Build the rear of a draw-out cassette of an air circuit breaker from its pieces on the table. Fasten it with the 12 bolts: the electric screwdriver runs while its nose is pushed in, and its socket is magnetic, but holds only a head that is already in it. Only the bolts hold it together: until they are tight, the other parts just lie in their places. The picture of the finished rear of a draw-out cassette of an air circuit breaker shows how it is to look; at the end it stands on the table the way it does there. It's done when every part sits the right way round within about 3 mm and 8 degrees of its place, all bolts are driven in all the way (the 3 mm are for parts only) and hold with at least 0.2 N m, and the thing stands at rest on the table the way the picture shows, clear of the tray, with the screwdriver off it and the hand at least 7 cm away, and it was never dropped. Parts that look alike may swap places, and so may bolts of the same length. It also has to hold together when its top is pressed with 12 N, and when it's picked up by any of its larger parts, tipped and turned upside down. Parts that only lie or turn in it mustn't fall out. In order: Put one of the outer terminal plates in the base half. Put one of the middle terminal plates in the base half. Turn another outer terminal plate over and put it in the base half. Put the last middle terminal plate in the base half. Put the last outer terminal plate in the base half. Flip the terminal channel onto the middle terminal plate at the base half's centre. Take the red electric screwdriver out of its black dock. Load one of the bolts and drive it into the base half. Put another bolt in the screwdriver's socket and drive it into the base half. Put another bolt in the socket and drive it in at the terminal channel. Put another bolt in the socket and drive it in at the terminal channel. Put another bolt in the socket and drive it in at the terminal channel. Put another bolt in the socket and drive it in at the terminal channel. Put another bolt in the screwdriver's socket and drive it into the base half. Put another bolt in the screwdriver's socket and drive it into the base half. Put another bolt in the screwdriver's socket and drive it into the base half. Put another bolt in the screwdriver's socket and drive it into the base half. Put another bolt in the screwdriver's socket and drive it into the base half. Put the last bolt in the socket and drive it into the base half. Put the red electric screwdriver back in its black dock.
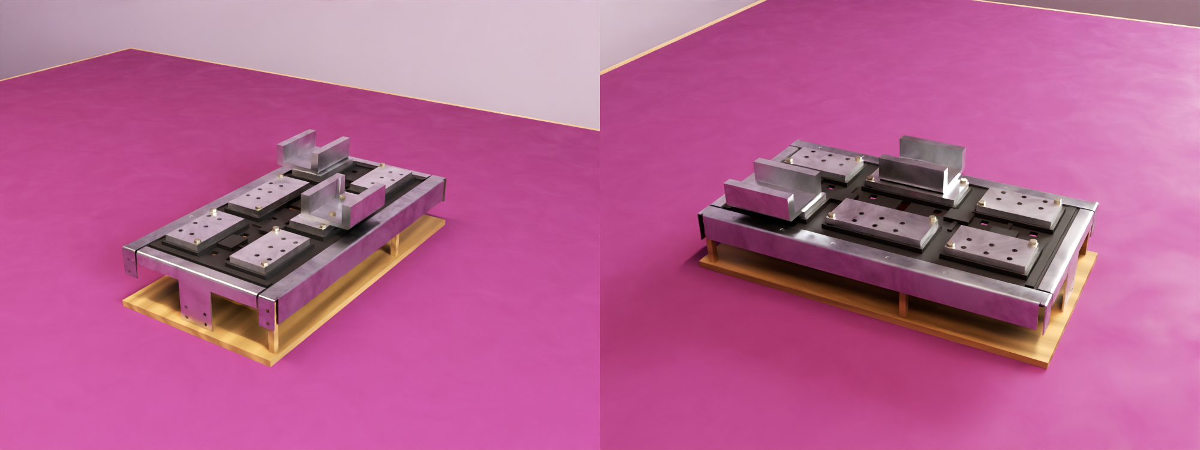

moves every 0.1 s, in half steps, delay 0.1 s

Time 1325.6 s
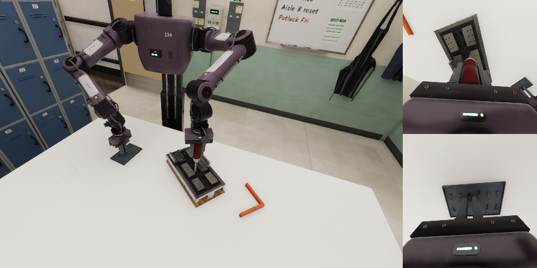C537 R408686435500600500541500591010e354586477 L507641394500600500401500484033e545538451

R501508503 L499502504
R501504503
R499504502
hold
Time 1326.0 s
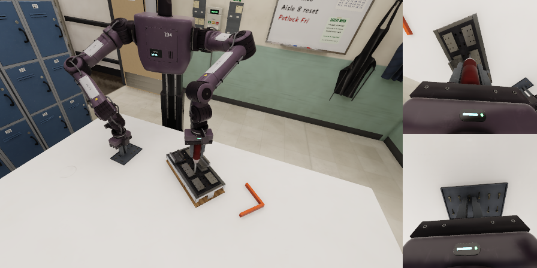C537 R408688435500600500541500591010e355587478 L507642394500600500401500484033e545539450

hold
R501498503500500500490
L501498503
hold
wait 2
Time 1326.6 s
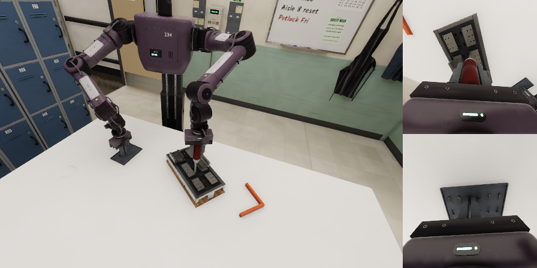C537 R408688435500600500541500591005e355587478 L507643394500600500401500484033e545539450

L499496504
hold
L498496503
L497498501
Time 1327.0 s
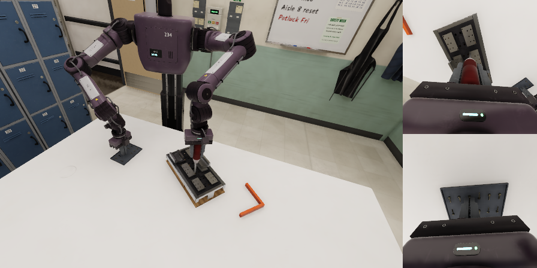C537 R408688435500600500541500591002e355587478 L507643394500600499401500484033e545539450

L499498502
hold
L502496504
hold
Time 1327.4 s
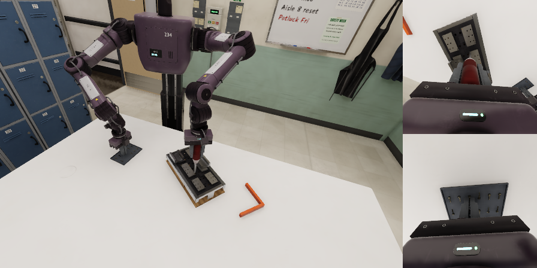C537 R408688435500600500541500591002e355587478 L507643394500600500401500484033e544539450

L501498503
L498500503
hold
hold
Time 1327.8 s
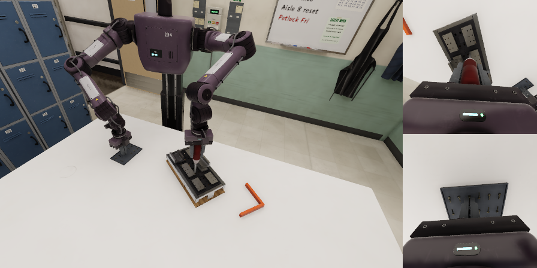C537 R408688435500600500541500591002e355587478 L507643394500600500401500484033e544539450

hold
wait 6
R499496502 L499498502
R499492502 L499500502
R499490502 L500502500
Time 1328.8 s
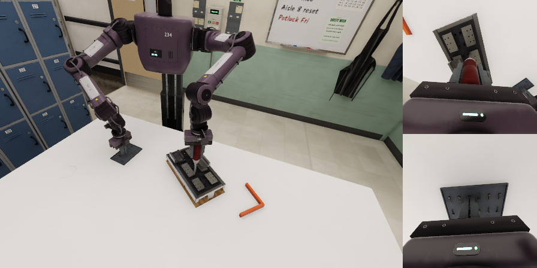C537 R408688435500600500541500591002e355587478 L507643394500600500401500484033e544539450

R501490503 L502500501
R501488503 L502498504
R499486502 L501498506
R499488502
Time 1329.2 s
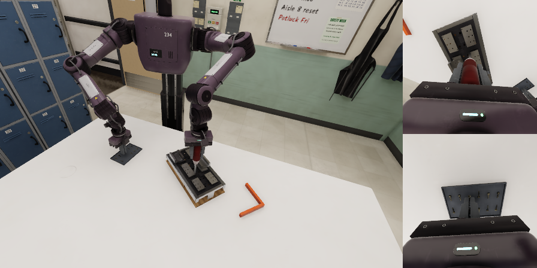C537 R408686435500600500541500591002e355586478 L507644394500600500401500484033e544540450

R499488502e502490494 L499498504
R499486502 L498498503
R501486503 L498500503
R499488504 L499504504
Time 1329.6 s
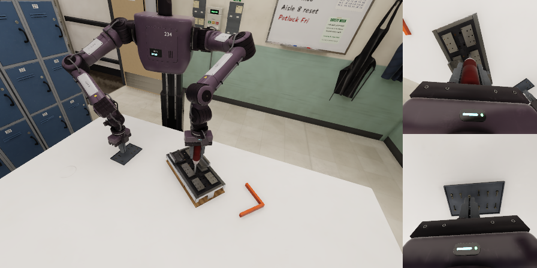C537 R407683434500600500541500591002e354584477 L507644394500600499401500484033e544539450

R499492502 L501506506
L501510506
L501510506
hold
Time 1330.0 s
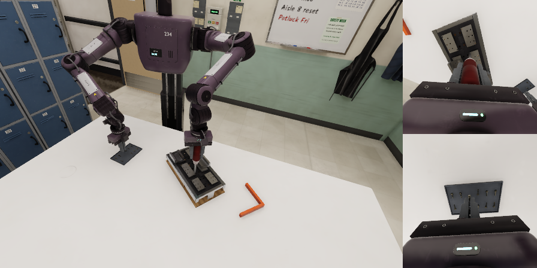C537 R407682435500600500541500591002e353584477 L507645394500600499401500484033e544540450

L501506506
hold
hold
hold
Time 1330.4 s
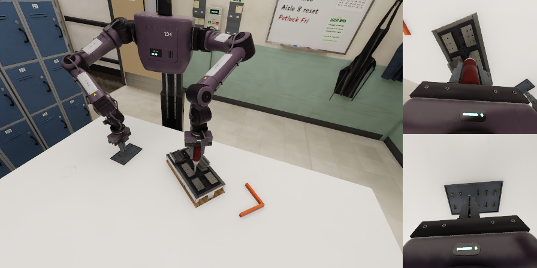C537 R407682435500600500541500591002e354584477 L507645394500600499401500484033e544540450

hold
L501508506
hold
hold
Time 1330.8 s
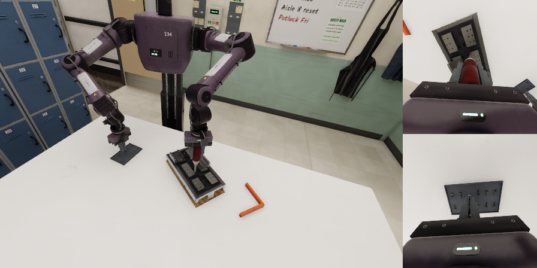C537 R407682435500600500541500591002e354584477 L507645394500600499401500484033e544540450

hold
hold
hold
L501508506
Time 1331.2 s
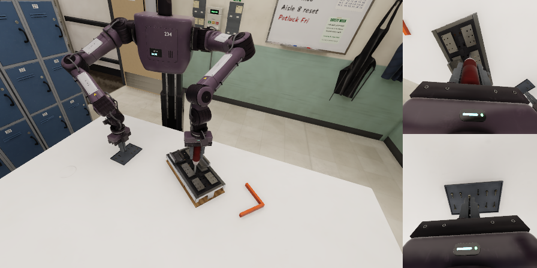C537 R407682435500600500541500591002e354584477 L507645394500600499401500484033e544540450

hold
hold
hold
hold
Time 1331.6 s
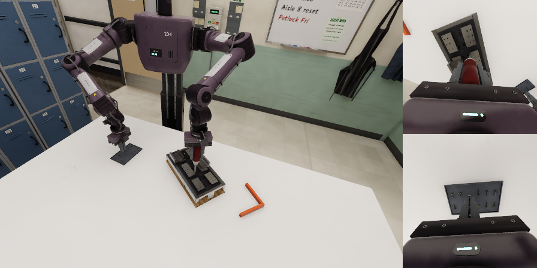C537 R407682435500600500541500591002e354584477 L507646394500600499401500484033e544540450

hold
hold
hold
hold
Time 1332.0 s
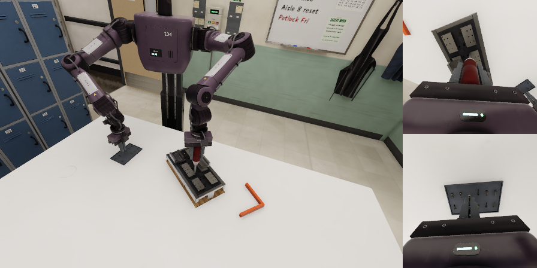C537 R407682435500600500541500591002e354584477 L507646394500600499401500484033e544540450

L501508506
hold
hold
hold
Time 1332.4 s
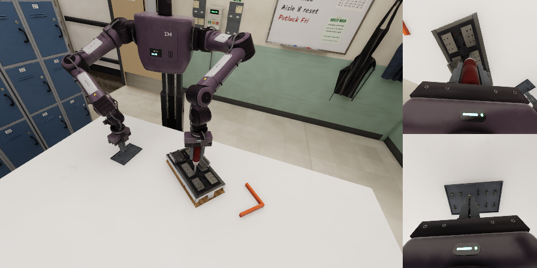C537 R407682435500600500541500591002e354584477 L507646394500600499401500484033e544540450

hold
hold
hold
hold
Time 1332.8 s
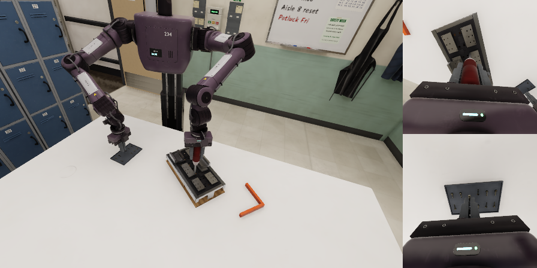C537 R407682435500600500541500591002e354584477 L507646394500600499401500484033e544540450

L501508506
hold
hold
hold
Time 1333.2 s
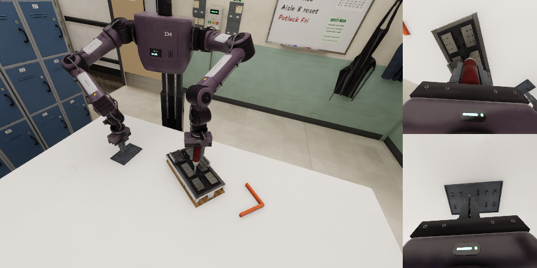C537 R407682435500600500541500591002e354584477 L507646394500600499401500484033e544541450

hold
hold
hold
hold
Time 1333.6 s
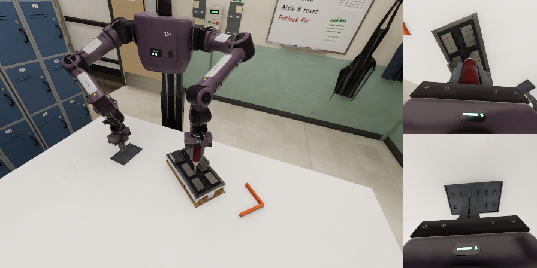C537 R407682435500600500541500591002e354584477 L507646394500600499401500484033e544541450

L501508506
hold
hold
hold
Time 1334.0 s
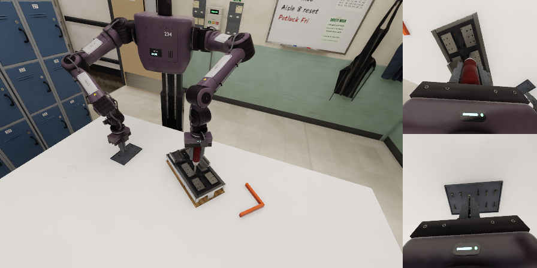C537 R407682435500600500541500591002e354584477 L507646394500600499401500484033e544541450

hold
hold
hold
hold
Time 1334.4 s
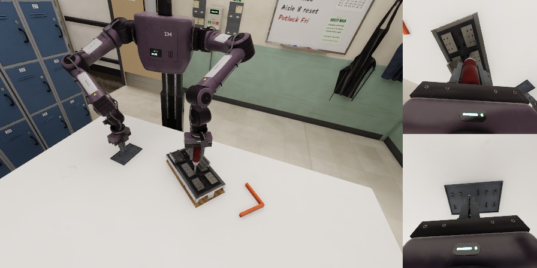C537 R407682435500600500541500591002e354584477 L507646394500600499401500483033e544541450

hold
hold
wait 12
R502498501
R507496500496490495500 L501500503
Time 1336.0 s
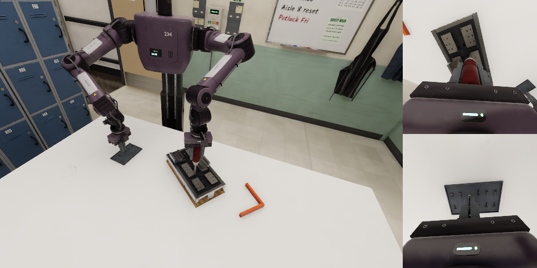C537 R407682435500600500541500591002e354584477 L507646394500600499401500484033e544541450

R514496497492476490500 L502492501
R521494495489464488500 L500486500
R524492493484454484500 L499480502
R532490493478444483500 L491466506500506500500
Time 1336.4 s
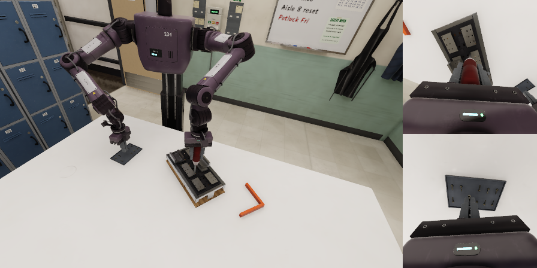C537 R411681433508600494521504598002e351583479 L507645394500600500401500484033e544540450

R534488492472438481500 L484460513498512499500
R534486492468436483500 L469466517498526499500
R536486490464436485500e480486515 L454476524500538500500
R537488489460438487500 L442482528502546501500
